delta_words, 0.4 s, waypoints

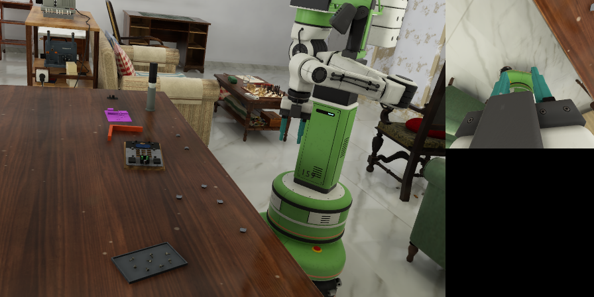R 273 434 1290, 0 100 0, -98 0 21, 44. Base. Camera 629, 5 36 93, 99 -13 0

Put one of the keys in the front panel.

R left 141 down 78 near 37 ccw 14 B500500500
